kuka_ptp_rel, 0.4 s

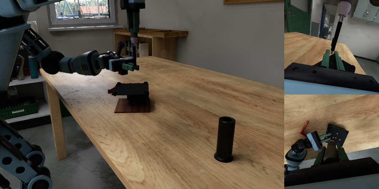R joints 128 46 -89 101 -79 99 56, 496 -237 308, 1 0 -100, 0 -100 0, 35. L joints 56 -8 -43 69 -83 42 -78, 497 -228 152, 8 -100 -1, -100 -8 0, 14. Torso joints 430. Base. Camera 51 -1098 356, 46 83 -31, 87 -49 -2

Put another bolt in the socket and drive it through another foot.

R: PTP_REL {A1 0.03, A2 0.17, A3 0.04, A4 0.30, A5 0.05, A6 0.04, A7 0.14}
R: GRIP(0.0)
L: PTP_REL {A1 -0.75, A2 1.90, A3 0.00, A4 2.57, A5 -0.02, A6 0.29, A7 1.11}
